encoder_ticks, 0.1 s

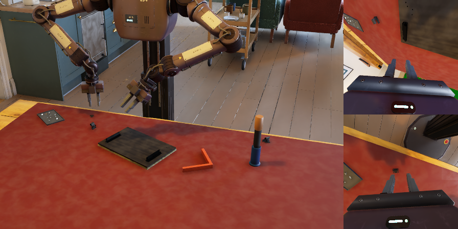R joints 50 69 -109 124 -45 -41 107, 210 -243 73, 0 0 -100, -40 91 0, 32. L joints 55 55 -99 120 -13 -26 99, 411 26 185, 41 -58 -71, 45 80 -39, 27. Torso joints 852. Base. Camera 1923 728 1007, -85 -27 -46, -30 95 -1
2613,2828,812,3464,1541,1579,3263,32,2676,2677,924,3408,1903,1756,3174,27,852,0,0,2048

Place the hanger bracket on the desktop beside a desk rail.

2614,2824,813,3465,1536,1578,3269,32,2676,2680,924,3408,1904,1760,3173,27,852,0,-16,2048
